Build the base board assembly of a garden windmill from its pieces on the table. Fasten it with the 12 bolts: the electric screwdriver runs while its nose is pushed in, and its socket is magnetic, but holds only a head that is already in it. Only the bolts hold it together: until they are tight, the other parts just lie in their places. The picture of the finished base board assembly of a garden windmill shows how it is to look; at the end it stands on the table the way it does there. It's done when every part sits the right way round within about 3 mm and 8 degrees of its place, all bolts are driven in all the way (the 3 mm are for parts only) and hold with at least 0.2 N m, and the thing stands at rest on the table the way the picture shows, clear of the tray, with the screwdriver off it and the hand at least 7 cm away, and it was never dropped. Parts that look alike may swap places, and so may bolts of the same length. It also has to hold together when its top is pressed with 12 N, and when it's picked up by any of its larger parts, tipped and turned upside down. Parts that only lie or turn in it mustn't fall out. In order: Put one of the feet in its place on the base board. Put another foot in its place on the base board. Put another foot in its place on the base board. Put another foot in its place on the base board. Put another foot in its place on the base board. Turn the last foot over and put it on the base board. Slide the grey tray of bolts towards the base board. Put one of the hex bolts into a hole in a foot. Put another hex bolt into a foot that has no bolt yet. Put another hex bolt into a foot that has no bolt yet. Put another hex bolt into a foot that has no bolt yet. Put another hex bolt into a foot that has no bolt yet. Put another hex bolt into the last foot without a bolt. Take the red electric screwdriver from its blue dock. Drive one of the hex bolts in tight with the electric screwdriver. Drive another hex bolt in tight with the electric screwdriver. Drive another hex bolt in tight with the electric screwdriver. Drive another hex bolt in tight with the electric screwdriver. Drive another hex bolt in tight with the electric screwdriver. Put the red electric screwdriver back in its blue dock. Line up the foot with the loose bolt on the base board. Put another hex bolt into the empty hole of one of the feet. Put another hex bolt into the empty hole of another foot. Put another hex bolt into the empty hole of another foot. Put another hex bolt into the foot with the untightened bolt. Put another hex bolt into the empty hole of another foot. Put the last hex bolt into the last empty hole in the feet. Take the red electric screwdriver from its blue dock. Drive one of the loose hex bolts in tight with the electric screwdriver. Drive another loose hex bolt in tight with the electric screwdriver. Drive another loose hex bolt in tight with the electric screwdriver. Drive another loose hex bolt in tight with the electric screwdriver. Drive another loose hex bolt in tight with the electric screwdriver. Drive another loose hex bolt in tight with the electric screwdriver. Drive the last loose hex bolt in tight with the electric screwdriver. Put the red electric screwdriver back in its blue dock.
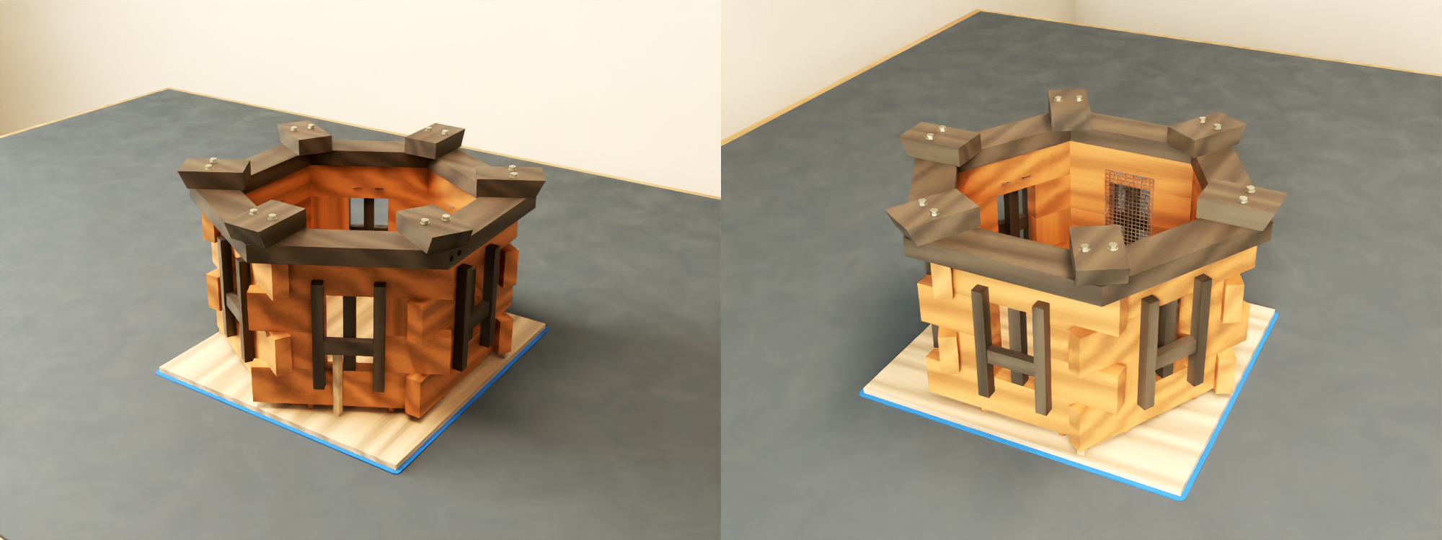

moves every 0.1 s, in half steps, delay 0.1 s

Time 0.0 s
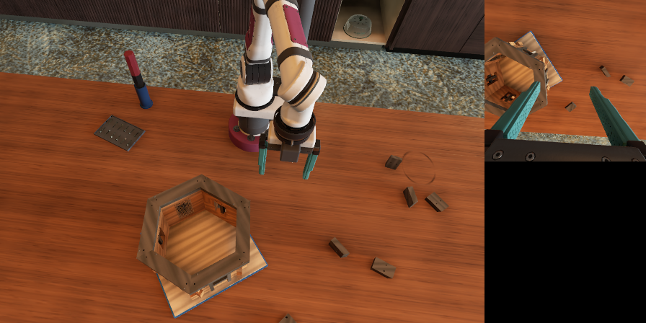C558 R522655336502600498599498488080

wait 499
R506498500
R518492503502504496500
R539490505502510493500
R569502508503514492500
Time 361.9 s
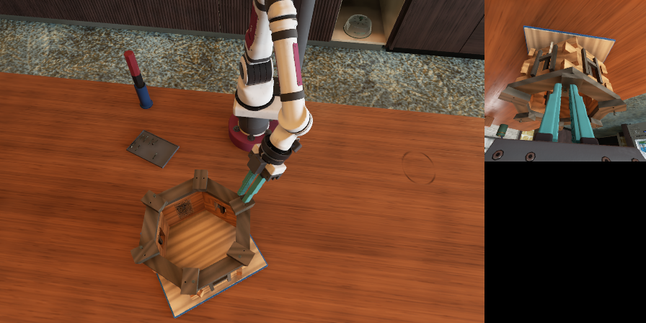C558 R499688339458586471553498415012

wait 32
R500498500
R500484500499502499500
R499470501497504497500
R490466506492512491500
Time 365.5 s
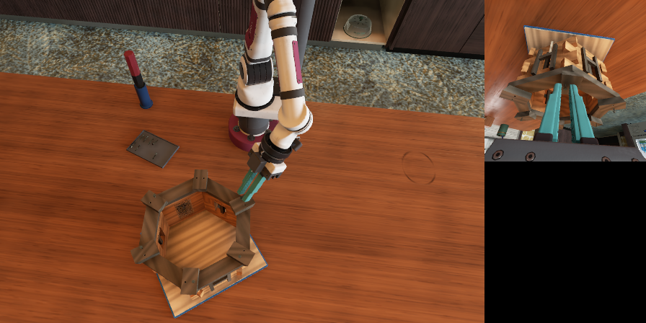C558 R499686339459586471552497415012

R479468513487522485500
R468472521486528481500
R456478526486530481500
R447484531487530479500
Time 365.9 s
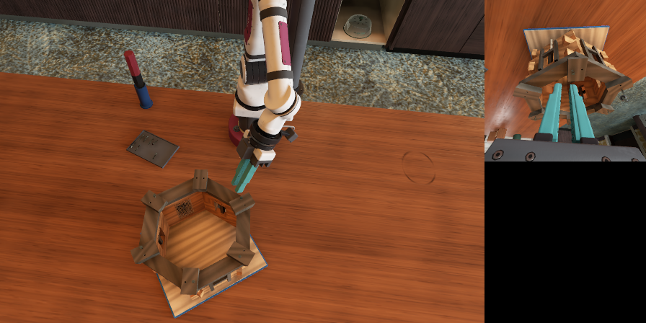C558 R493679342464588469538484409012

R440488535487530479500
R438494539487530479500
R437498540489530478500
R435502541489530478500
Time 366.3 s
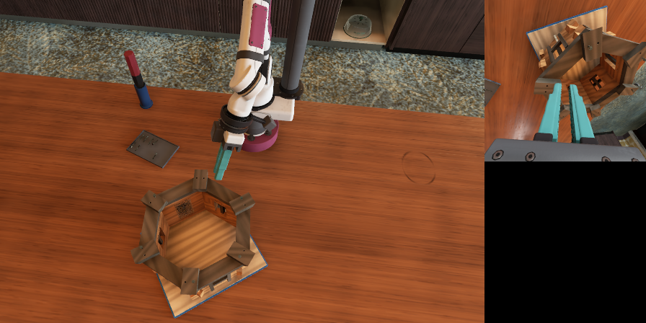C558 R479678351474591467511469406012

R435506541487532479500
R437510543487532479500
R438512542487530479500
R439516543488530481500
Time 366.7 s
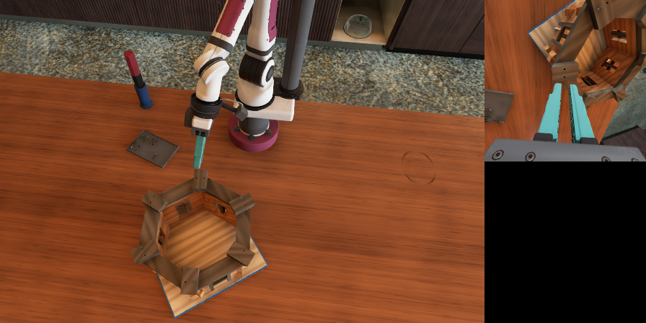C558 R467679359481591463487460409012

R442518543488532481500
R444522542487532479500
R446522542486532481500
R448524544487532482500
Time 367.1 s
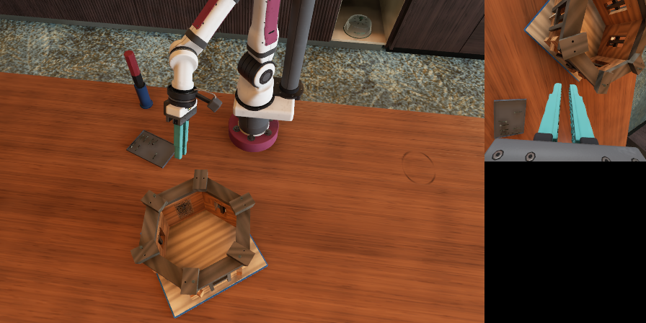C558 R456683368486589457462455419012

R451526544487530482500
R452528542485530484500
R454528541484532482500
R456528541484532482500
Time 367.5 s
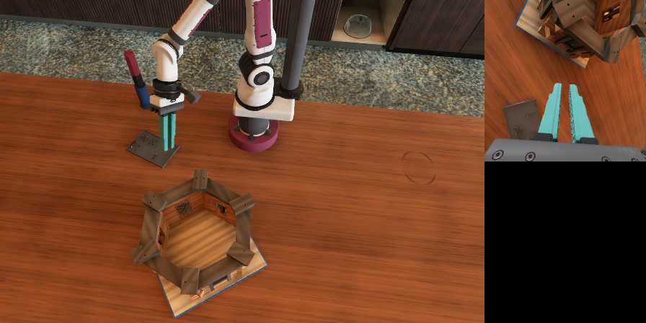C558 R445688378488585450440453435012

R458528540485532484500
R461530540485532484500
R464532540485532484500
R465532542484532485500
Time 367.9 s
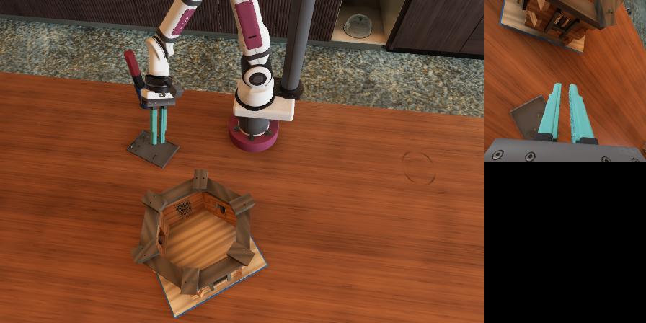C558 R436695387486580441420456460012

R465534542484534485500
R465534542484534485500
R466534541484532485500
R468534539484532485500
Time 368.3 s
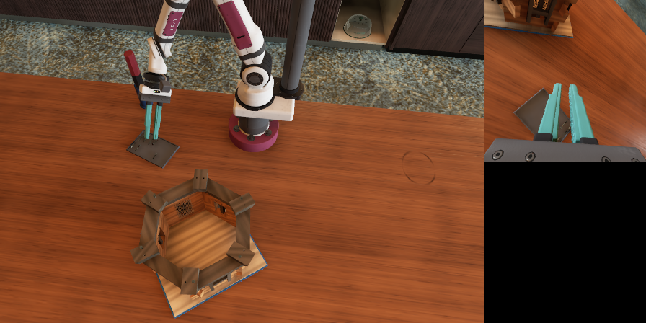C558 R430701395481574436410461482012

R467536538484532485500
R468538539484534485500
R469538538482534486500
R472540538482532486500
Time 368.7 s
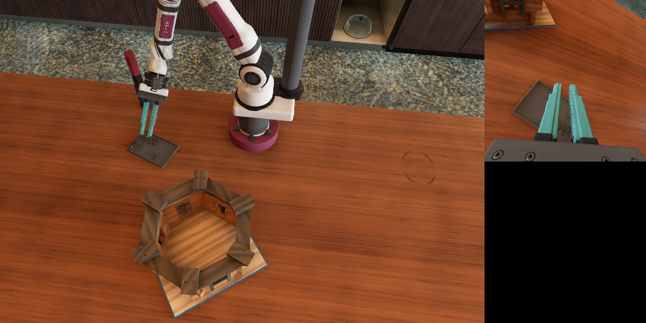C558 R424709404473568432405471509012

R474542537483532483500
R472544535483532483500
R473546532484534485500
R476546527484532485500
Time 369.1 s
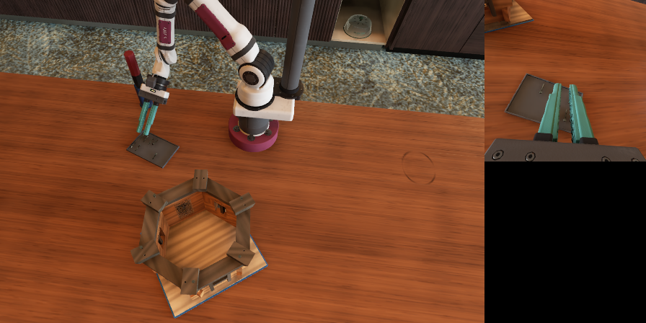C558 R418719412463562430408486536012

R479544519485528486500
R483536507487522488500
R489526499491516490500
R494514500
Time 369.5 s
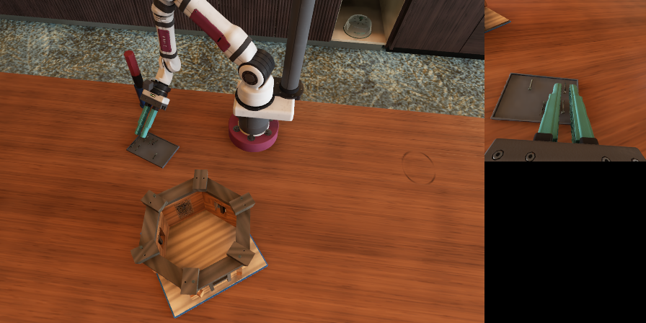C558 R415726414458558431414498550012

R497506500500504497500
R500502500
hold
hold
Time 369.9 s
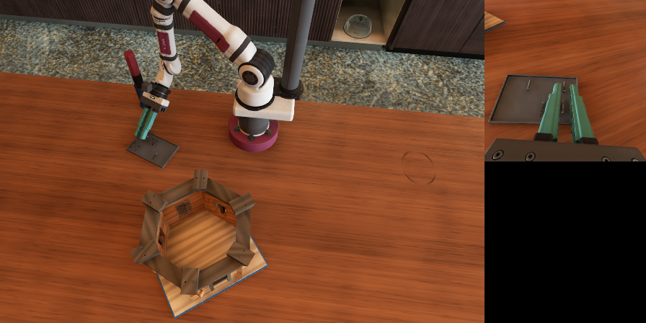C558 R414728414457559431415500553012

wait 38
R498504494
R494510487
R491514484
R492516485
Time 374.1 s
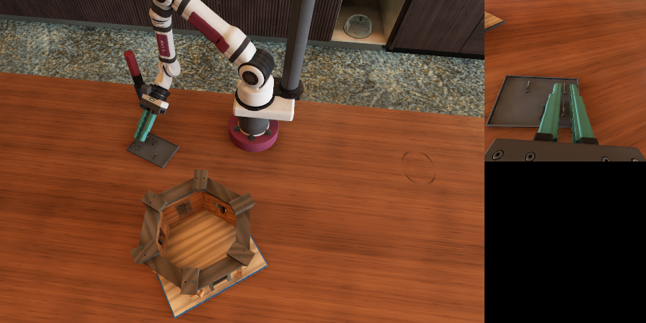C558 R414729413457559431415500553012

R495518488
R496518493
R497516497
R499514499
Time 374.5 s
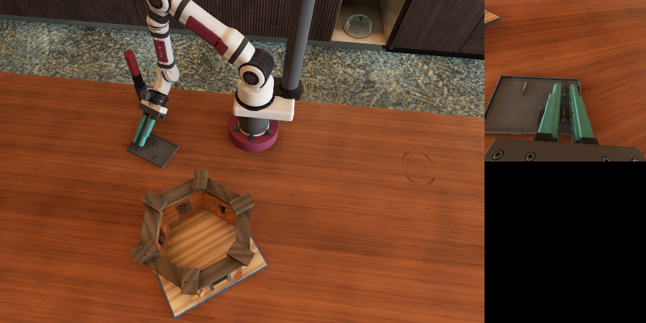C558 R412733410457559431415500553012

R500510500
R500508500
hold
hold
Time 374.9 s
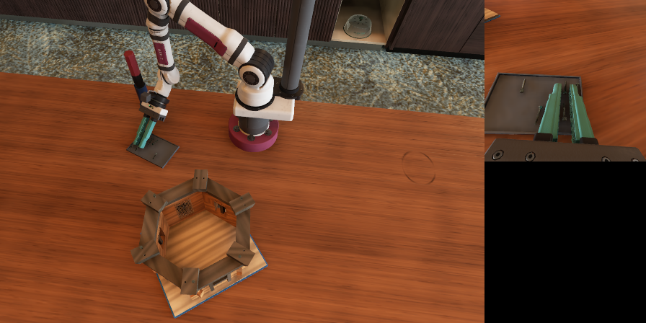C558 R412735410457559431415500553012

R500502500500500500488
hold
hold
hold
hold
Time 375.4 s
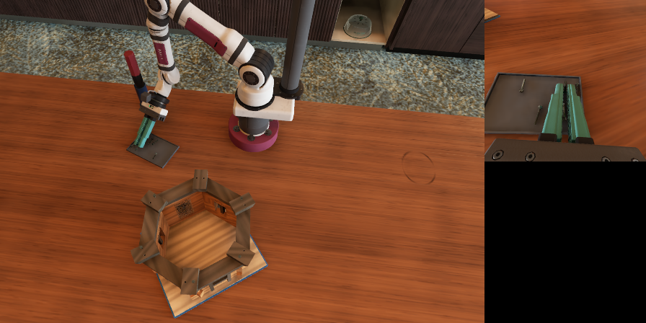C558 R412735410457558431415500553006

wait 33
R501496499501500499500
R503482497503500497500
R507466493509500495500
R521452481519500488500
R535444467525500483500
